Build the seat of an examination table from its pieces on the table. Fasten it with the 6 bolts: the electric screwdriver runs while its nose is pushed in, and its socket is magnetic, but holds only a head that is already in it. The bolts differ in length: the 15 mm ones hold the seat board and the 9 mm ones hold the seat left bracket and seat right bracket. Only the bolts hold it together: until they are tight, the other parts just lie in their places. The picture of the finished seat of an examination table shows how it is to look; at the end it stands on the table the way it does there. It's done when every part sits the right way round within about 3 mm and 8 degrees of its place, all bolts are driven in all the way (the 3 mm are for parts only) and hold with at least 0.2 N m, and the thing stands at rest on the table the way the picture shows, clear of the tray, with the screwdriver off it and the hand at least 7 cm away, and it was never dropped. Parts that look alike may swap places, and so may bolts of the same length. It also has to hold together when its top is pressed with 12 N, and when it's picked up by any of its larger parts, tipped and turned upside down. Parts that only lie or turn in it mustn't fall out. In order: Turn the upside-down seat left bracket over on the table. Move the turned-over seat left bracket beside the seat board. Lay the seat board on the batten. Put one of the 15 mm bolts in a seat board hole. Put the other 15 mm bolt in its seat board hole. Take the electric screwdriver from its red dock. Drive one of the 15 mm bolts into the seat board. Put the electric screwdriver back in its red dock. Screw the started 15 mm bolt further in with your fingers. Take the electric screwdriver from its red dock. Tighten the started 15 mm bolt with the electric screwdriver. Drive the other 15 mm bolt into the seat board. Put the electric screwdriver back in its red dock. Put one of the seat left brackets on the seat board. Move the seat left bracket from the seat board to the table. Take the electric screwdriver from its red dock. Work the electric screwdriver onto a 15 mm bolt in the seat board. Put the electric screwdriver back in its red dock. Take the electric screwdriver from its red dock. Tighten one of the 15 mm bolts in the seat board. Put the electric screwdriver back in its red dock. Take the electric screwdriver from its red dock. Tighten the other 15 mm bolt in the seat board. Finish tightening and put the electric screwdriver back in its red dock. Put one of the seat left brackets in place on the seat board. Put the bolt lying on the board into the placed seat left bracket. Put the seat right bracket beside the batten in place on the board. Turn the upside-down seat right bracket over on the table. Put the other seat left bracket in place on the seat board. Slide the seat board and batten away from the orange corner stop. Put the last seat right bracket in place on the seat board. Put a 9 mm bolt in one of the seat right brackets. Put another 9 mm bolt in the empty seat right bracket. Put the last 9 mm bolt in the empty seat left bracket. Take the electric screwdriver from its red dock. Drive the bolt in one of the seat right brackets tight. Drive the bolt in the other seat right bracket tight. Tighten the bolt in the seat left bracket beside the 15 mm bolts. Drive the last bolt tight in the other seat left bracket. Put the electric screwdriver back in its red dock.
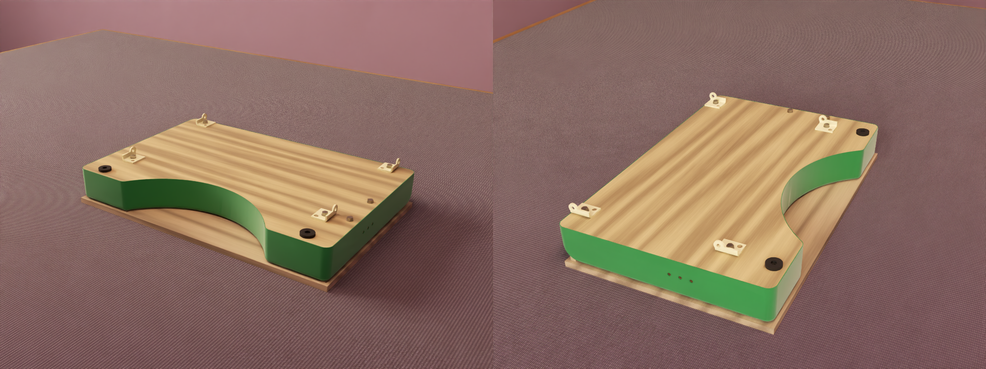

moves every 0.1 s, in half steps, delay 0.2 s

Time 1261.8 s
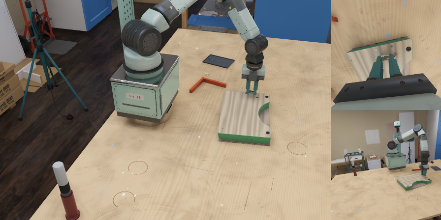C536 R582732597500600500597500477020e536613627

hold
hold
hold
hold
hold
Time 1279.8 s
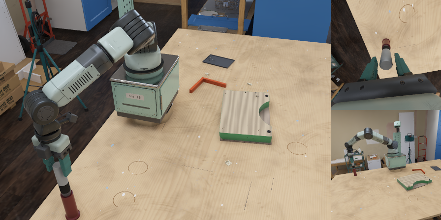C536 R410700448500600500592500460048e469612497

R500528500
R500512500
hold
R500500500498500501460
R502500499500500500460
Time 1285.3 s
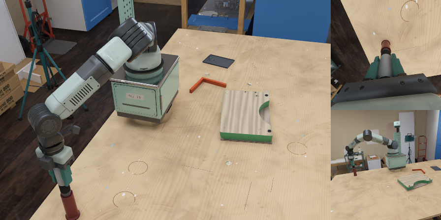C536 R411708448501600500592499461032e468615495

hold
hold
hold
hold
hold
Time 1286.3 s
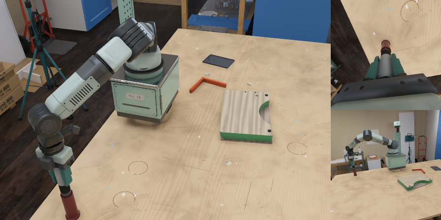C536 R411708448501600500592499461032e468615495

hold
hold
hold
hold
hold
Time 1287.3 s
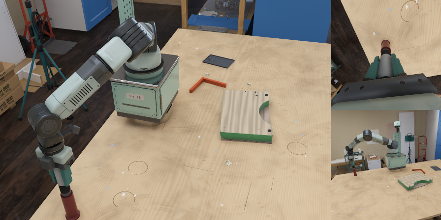C536 R411708448501600500592499461032e468615495

hold
hold
hold
hold
hold
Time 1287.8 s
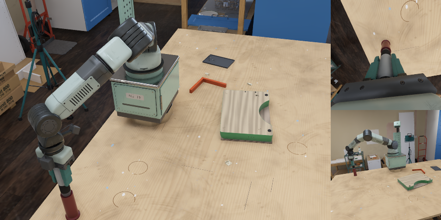C536 R411708448501600500592499461032e468615495

hold
hold
hold
hold
hold
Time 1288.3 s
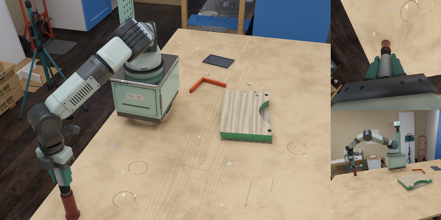C536 R411708448501600500592499461032e468615495

hold
hold
hold
hold
hold
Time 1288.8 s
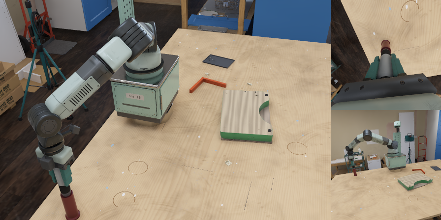C536 R411708448501600500592499461032e468615495

hold
hold
hold
hold
hold
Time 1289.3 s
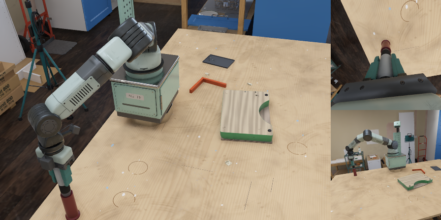C536 R411708448501600500592499461032e468615495

R498490501
R498468501
R498438501e511474513
R499408498
R497390499
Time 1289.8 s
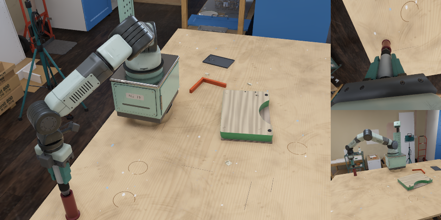C536 R410702448500600500592500460032e469613497

R497382499
R514400514
R544434540500496500500e548444540
R573470563500494500500
R585492572500492500500
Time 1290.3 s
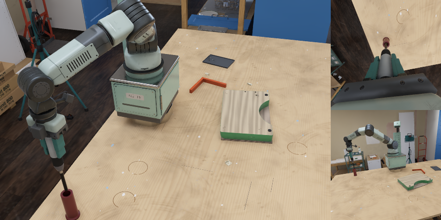C536 R414677452500600500592500461032e473599505

R587502573500492500500
R591510572502492499500e567454563
R592510574502494499500
R590508576502494499500
R589504579500492500500
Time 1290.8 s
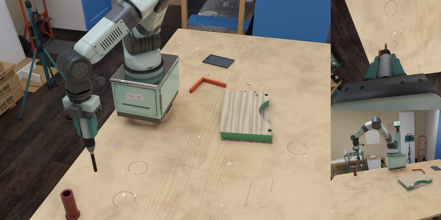C536 R437678470500600499595500467032e491586521

R588506575500492500500e544462582
R588508575502492499500
R585508574502492499500
R586508576500492500500
R590504576500492500500e524474591
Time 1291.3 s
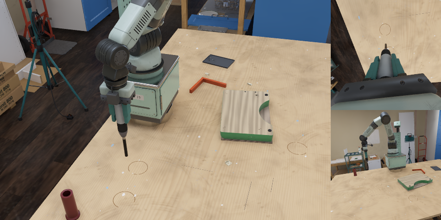C536 R459680490500600499597500474032e501575543

R590502570502494499500
R595506566502494499500
R598508561500492500500
R600506556500492500500
R600502556500492500500e525504578
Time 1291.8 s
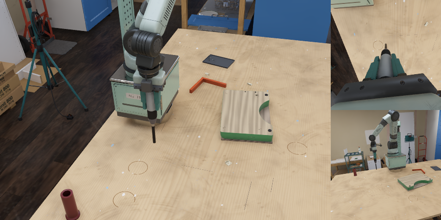C536 R483682508499600499598501480032e507571565

R597500559502492499500
R596502562501492497500
R596504568499492498500
R593506571500494500500e517516583
R589504573500494500500
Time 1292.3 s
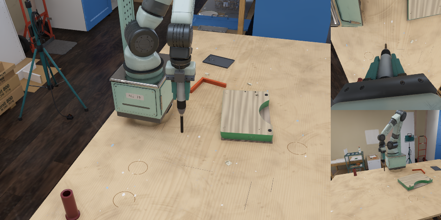C536 R509683523500600499599500487032e512572586

R588504575502492499500
R584504581502492499500
R578506583500492500500e497522575
R575508586499492498500
R574508589499492498500
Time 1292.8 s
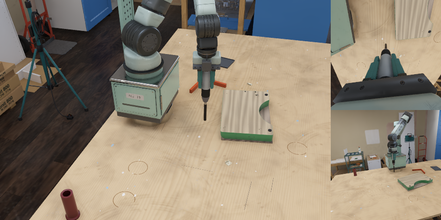C536 R530685543499600499600501493032e513577606

R575506592502492499500e492528568
R575506586502492499500
R582506583502492499500
R587506578500494500500
R587506573500494500500
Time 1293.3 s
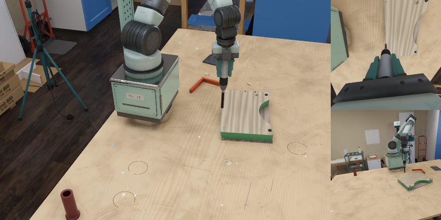C536 R550687566500600500600500500032e512584623

R589506573499492498500e517540536
R587506573501492497500
R585506574502492499500
R588506575500492500500
R584508570500494500500e529546522
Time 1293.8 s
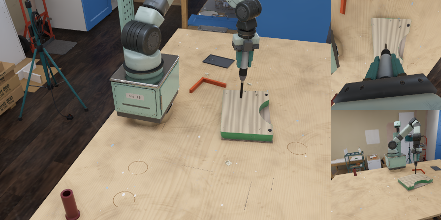C536 R573689585500600500600500507032e516594632

R578512564500494500500
R559516547
R534522524501496497500
R513524506
R504512499
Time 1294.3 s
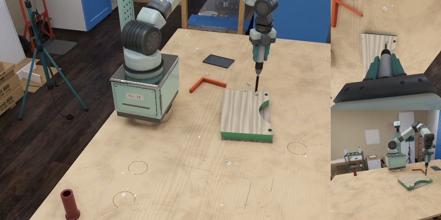C536 R589693599500600500599500511032e522604635

hold
hold
hold
hold
hold
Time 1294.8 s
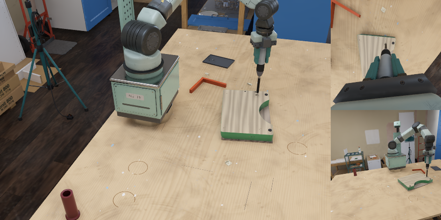C536 R590695599501600500599499512032e523605635

hold
hold
hold
hold
hold
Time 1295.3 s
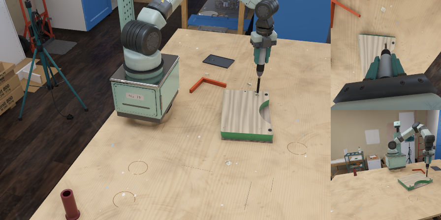C536 R590695599501600500599499512032e523605635

hold
hold
hold
hold
hold
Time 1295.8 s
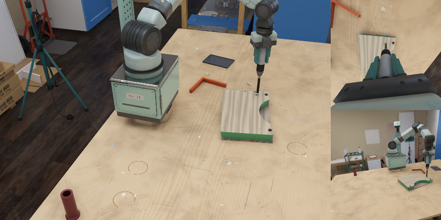C536 R590695599501600500599499512032e523605635

hold
hold
hold
hold
hold
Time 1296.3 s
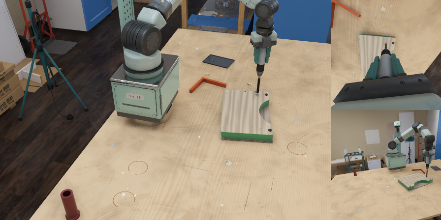C536 R590695599501600500599499512032e523605635

hold
hold
hold
hold
hold
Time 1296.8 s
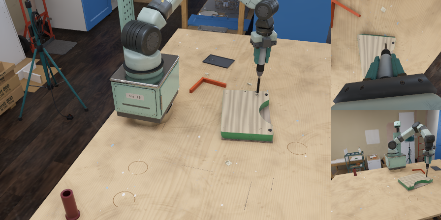C536 R590695599501600500599499512032e523605635

hold
hold
hold
hold
hold
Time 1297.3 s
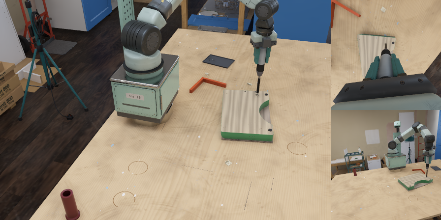C536 R590695599501600500599499512032e523605635

hold
hold
hold
hold
hold
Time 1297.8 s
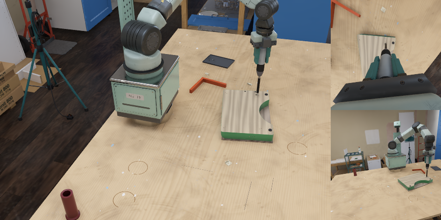C536 R590695599501600500599499512032e523605635

hold
hold
hold
hold
hold
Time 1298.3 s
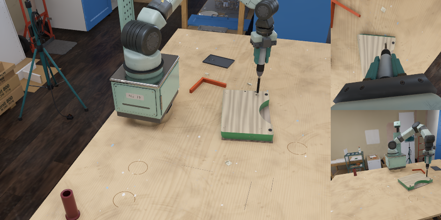C536 R590695599501600500599499512032e523605635

hold
hold
hold
hold
hold
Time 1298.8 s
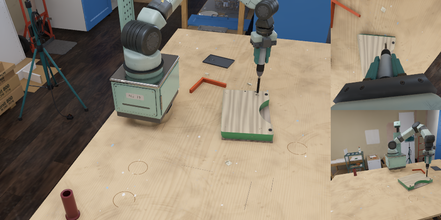C536 R590695599501600500599499512032e523605635

R499498504
R500498506
hold
hold
hold
